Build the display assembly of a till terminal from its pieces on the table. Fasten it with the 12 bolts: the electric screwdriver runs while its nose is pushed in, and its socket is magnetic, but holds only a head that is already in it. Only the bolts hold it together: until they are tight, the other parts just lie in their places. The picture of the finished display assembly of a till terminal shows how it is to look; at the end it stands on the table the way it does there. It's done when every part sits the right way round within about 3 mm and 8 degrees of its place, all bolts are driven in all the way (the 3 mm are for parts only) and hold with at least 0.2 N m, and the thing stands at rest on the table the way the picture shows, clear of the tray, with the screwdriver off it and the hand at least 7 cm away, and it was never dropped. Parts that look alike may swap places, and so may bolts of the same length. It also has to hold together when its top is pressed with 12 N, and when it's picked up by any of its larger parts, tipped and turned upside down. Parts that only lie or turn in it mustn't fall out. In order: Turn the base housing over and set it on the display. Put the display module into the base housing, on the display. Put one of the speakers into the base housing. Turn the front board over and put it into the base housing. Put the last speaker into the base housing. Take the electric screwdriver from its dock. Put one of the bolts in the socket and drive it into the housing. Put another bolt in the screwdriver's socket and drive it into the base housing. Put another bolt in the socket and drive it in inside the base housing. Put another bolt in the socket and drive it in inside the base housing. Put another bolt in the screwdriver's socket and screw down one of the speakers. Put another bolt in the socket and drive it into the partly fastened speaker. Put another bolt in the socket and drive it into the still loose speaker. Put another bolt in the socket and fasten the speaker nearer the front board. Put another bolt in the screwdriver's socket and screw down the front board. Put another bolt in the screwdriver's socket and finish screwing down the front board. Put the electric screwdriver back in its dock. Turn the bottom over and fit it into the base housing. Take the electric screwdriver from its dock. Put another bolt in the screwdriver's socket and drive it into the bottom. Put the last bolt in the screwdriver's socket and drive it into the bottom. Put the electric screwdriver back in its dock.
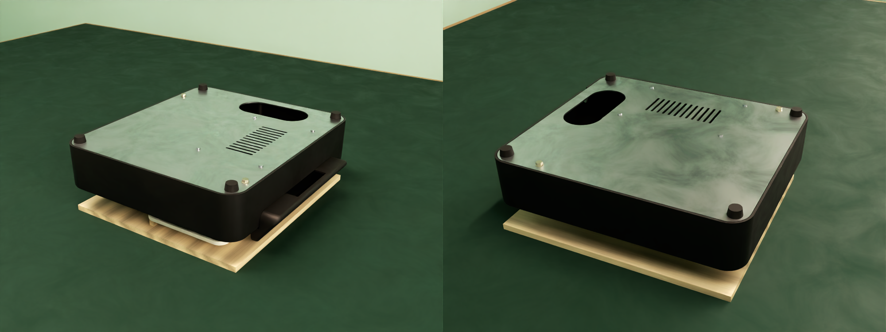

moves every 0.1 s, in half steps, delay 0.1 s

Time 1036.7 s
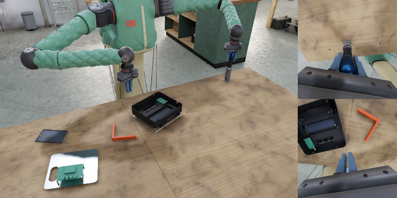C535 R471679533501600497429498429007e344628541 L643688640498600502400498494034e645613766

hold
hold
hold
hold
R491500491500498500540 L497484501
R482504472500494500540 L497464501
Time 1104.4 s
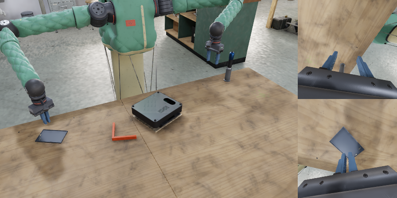C535 R362701494501600497443498418008e293607593 L605672610500600500432500574060e658597728

L577476562503458499500
L577476562503458499500
L579474563501458498500
L577474562500458500500
L575478561500458500500e472538564
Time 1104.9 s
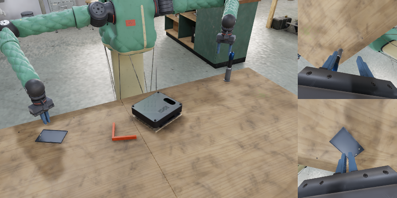C535 R362701494501600497443498418008e293607593 L625666625500600501410500544060e652605750

Re503508493 L572488558501460498500
L558516547503468499500e480530539
L540544532501478498500
L520564518501488498500
L507568508
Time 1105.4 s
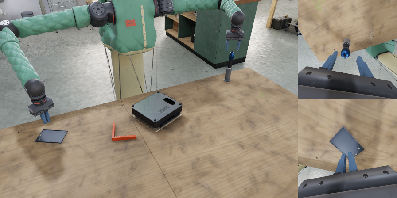C535 R362701494501600497443498418008e293608593 L642668639500600501401499513060e645614766

L499556502
L498540504
L499522502
L499514502
hold
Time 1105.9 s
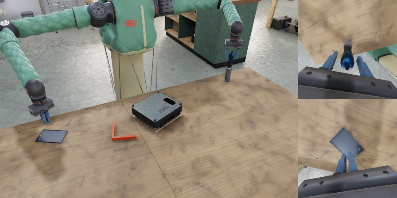C535 R362701494501600497443498418008e293608593 L643682639500600502401500511060e645614766

hold
hold
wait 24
L501504503
L501516503
L500522500
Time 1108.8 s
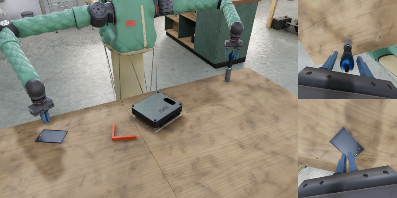C535 R362701494501600497443498418008e293608593 L643684639500600502401500511060e645613766

L500518500
L501510503
hold
hold
L499498502500500500460
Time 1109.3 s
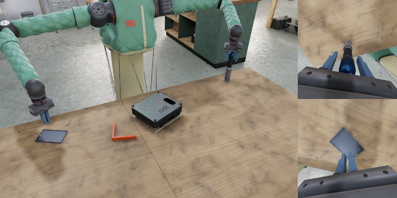C535 R362701494501600497443498418008e293608593 L643688639500600502401500511060e645613765

L499498502500500500460
L499498502500500500460
L501498503498500499464
hold
hold
